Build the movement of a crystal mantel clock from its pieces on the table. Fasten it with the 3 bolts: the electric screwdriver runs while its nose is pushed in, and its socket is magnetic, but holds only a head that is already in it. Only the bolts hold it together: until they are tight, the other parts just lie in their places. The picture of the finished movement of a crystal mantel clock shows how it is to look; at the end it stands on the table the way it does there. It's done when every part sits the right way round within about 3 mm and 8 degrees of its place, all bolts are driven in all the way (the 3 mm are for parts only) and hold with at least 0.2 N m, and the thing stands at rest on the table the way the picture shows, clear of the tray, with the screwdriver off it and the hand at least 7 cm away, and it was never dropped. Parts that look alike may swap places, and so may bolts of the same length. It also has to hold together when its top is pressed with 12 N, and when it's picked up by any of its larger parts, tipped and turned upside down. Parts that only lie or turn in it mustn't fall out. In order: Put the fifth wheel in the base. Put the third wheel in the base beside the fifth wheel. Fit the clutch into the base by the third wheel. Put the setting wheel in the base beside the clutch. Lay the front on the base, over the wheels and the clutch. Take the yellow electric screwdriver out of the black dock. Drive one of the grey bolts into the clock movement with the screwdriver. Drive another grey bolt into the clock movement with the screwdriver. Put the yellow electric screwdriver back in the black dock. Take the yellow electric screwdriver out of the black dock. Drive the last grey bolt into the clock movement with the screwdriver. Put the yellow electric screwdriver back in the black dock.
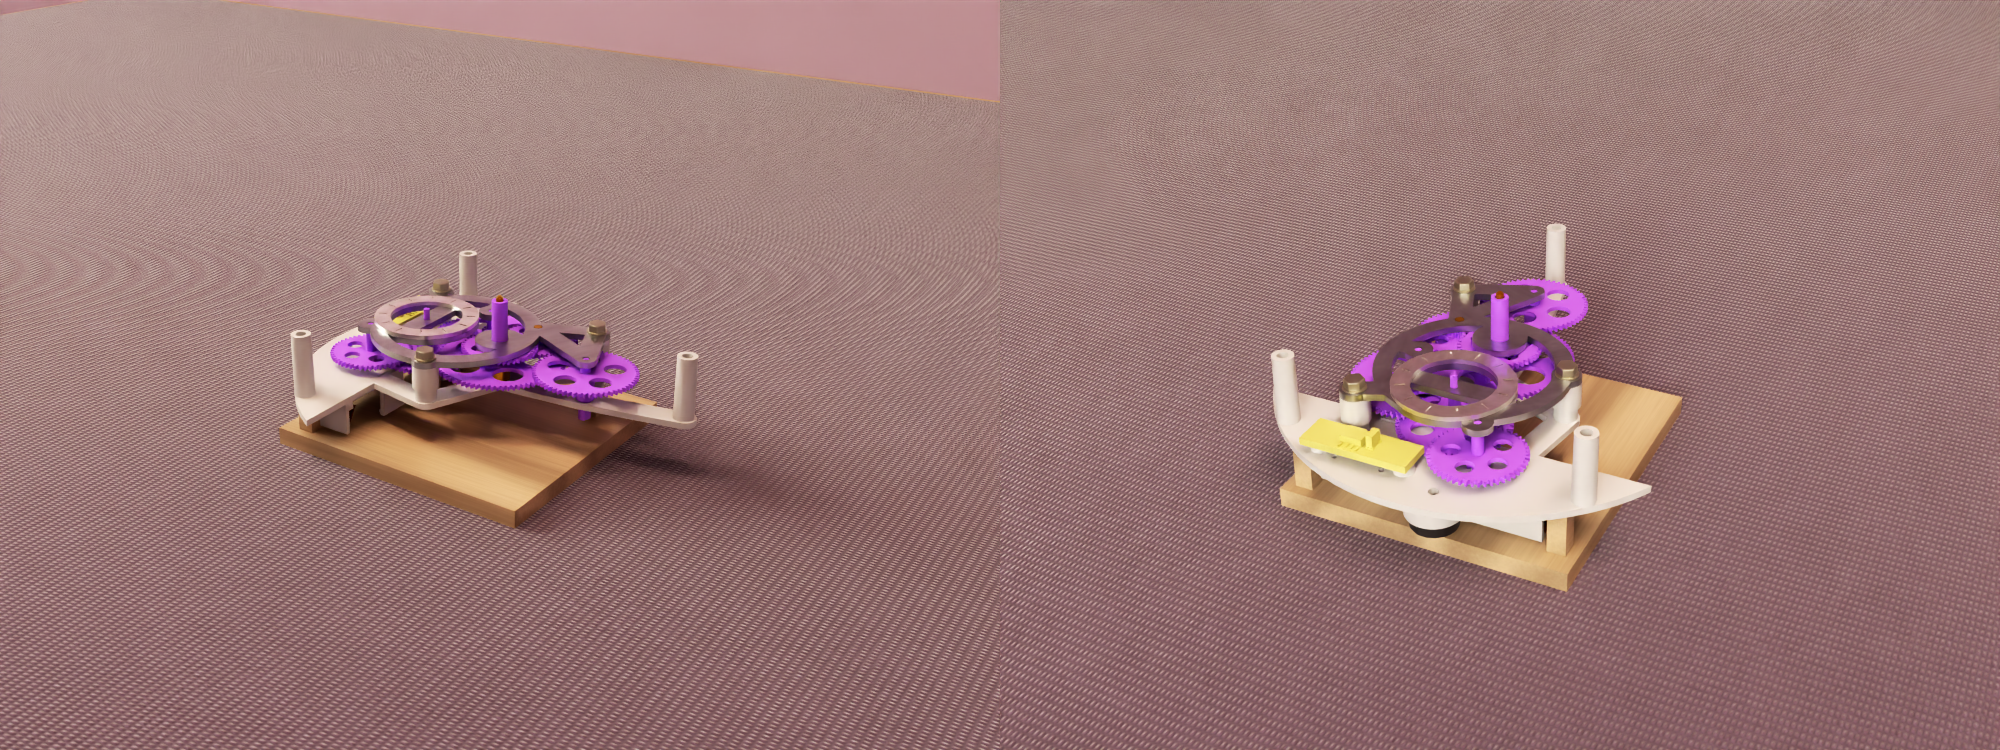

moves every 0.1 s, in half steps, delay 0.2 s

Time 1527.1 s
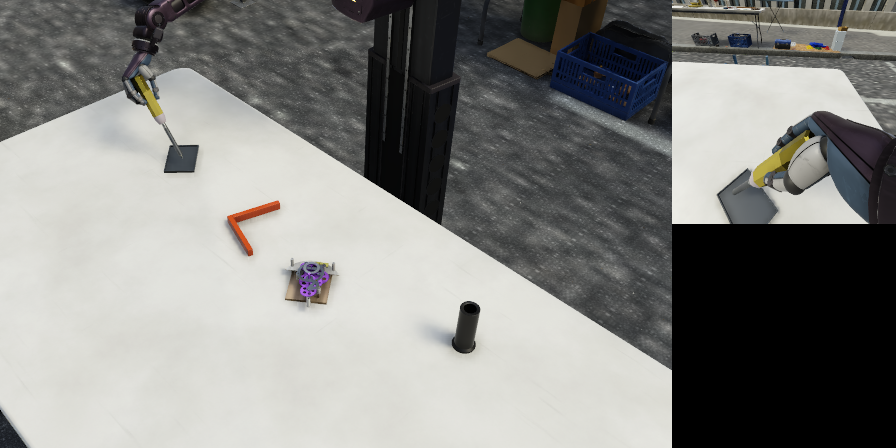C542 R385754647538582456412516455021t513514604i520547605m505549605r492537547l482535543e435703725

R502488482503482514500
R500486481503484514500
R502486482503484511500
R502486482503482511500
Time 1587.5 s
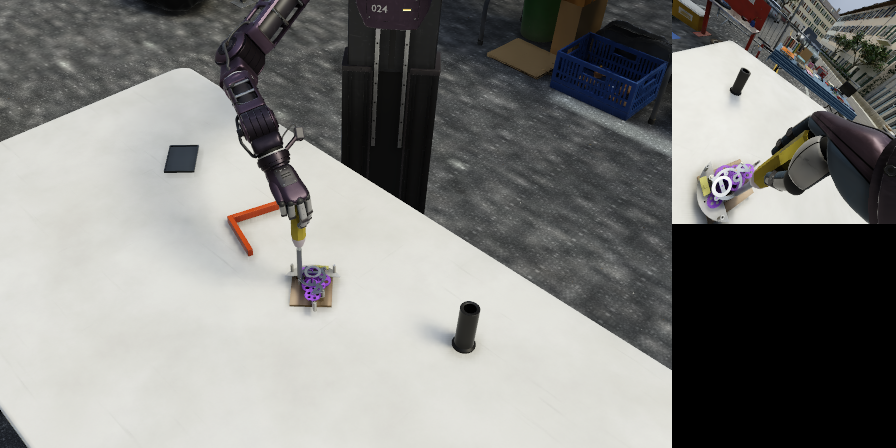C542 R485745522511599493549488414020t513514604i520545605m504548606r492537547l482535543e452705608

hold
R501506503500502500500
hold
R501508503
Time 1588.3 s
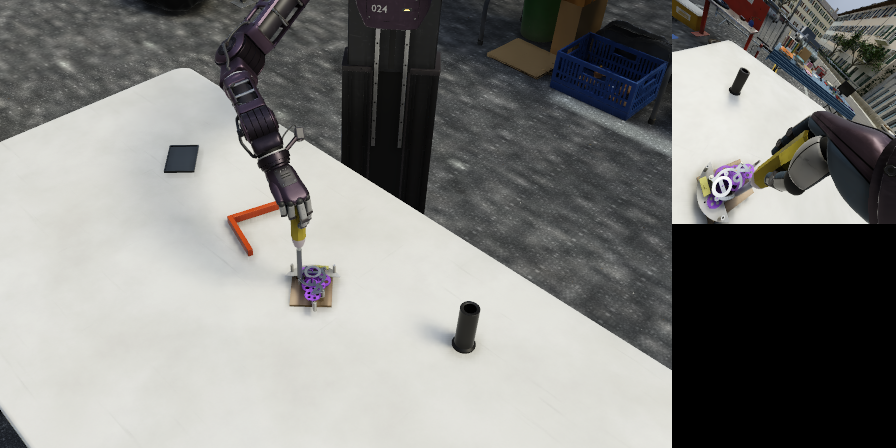C542 R485746523511599492548488413020t512514604i520545605m505548606r492537547l482535543e451705609

hold
hold
R502506501
R502508501
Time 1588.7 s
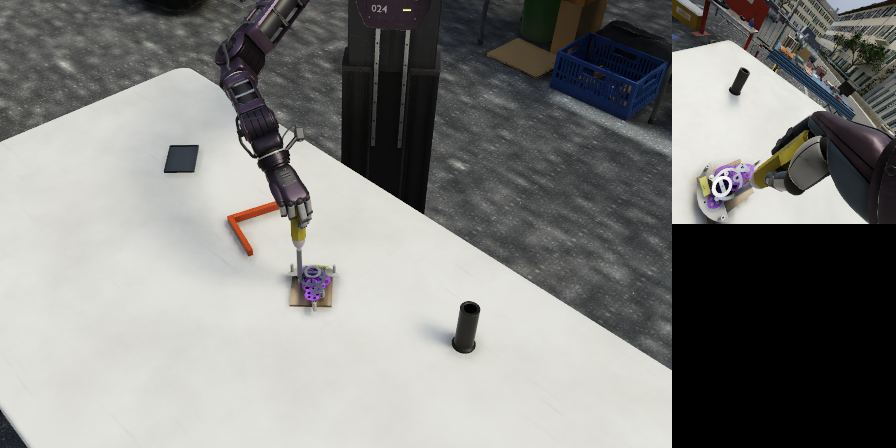C542 R485746522511599492548488413020t512514604i520545605m505548606r492537547l482535543e451705609

hold
R502508501502502501500
hold
Rt502522495m499486493
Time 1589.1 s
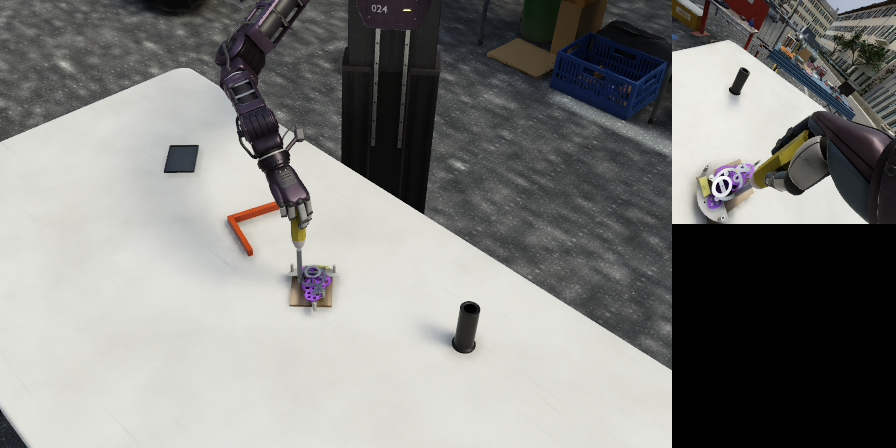C542 R485746522511599492548488413020t512514604i520545605m505548606r492537547l482535543e452705609

R501506503
hold
Rm502488494
R501506503
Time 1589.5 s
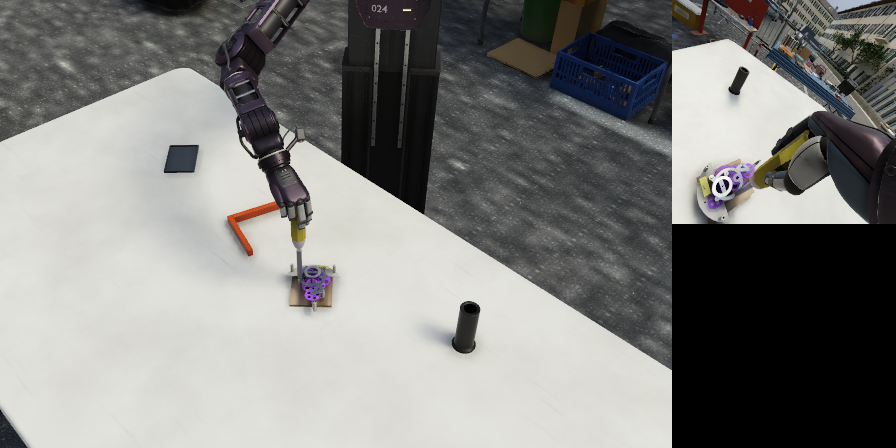C542 R485746522511599492547488413019t513515604i520545605m502548606r492537547l482535543e452705609

Rt500522495
Rm500487494
hold
R502508501m499486493
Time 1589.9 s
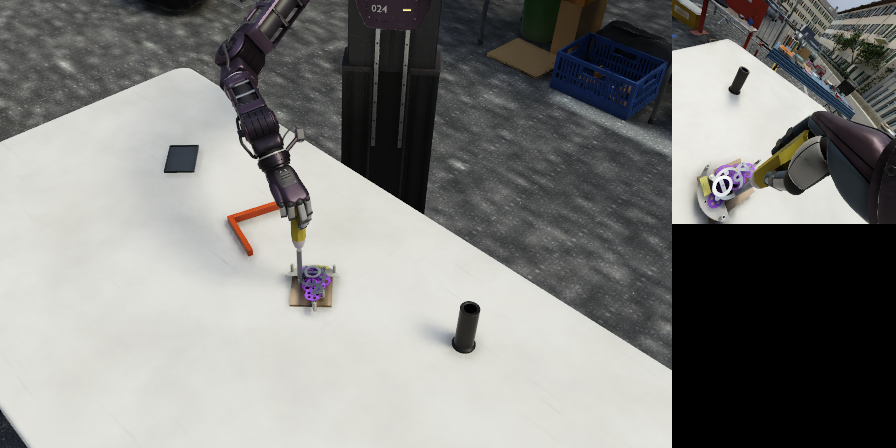C542 R485746523511599492547488413020t513515604i520545605m505548606r492537547l482535543e452705609

hold
Rt501522495
R501506503
R501506503502502501500
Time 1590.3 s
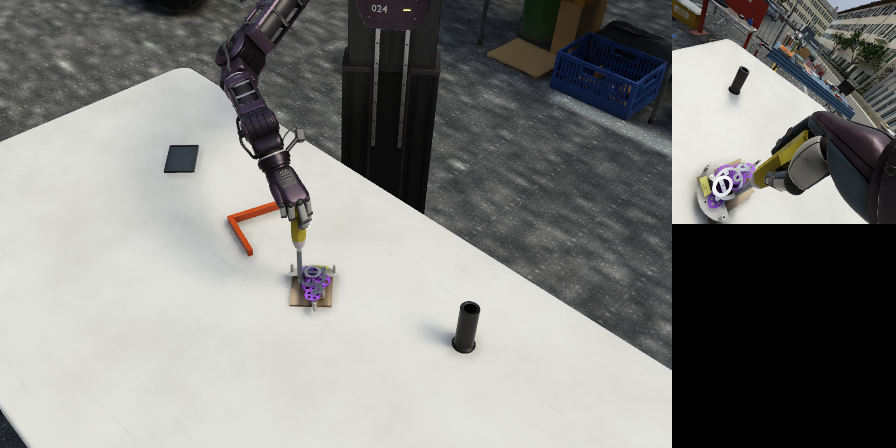C542 R485747522511599492547488413020t512514604i520545605m506548606r492537547l482535543e452705609

Rt502522495
R502498501500500500500t508522495i499494498m497483492
Rt513523495i499496498
Rt513523495m496483491
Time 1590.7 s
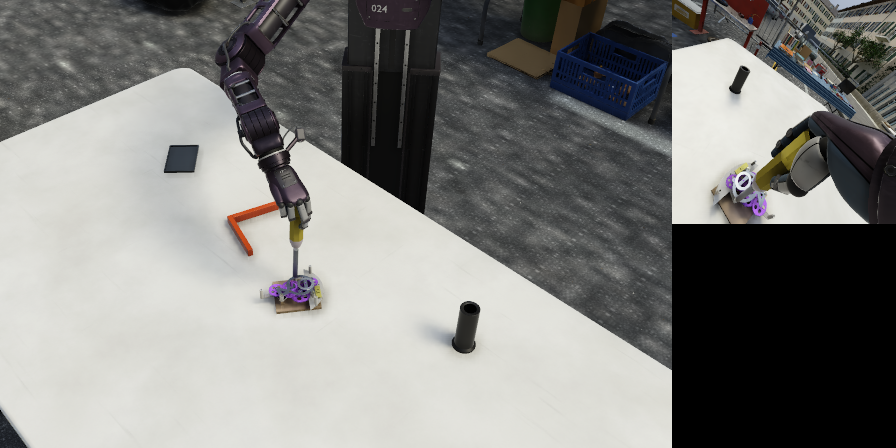C542 R485747523511599493547489413019t505514604i520543605m507550606r491537547l482535543e452705609

Rt508523495i497494498
Rt503522495i497492497
R502500501t500522495m498487493
Rt498522495i498491496m499488494
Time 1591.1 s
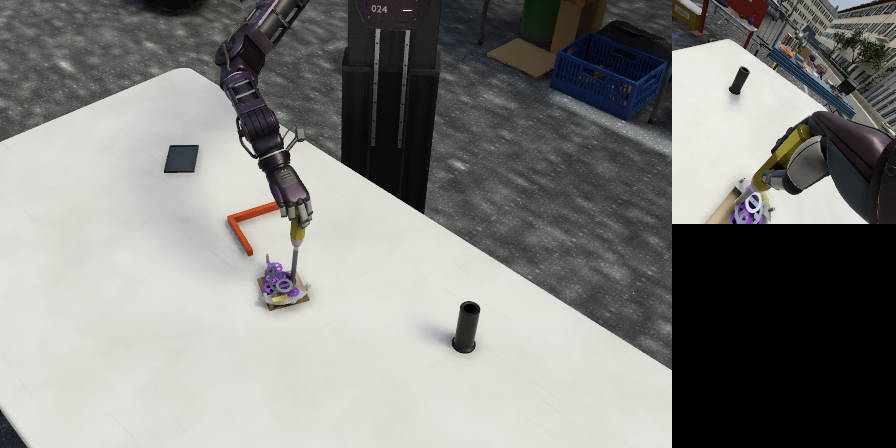C542 R485746523511599493547488413020t517514604i520546606m506547605r492537547l482535543e451705609

hold
Rt497522495m500489495
Ri498492497
Rt496520496i499493498m499490495
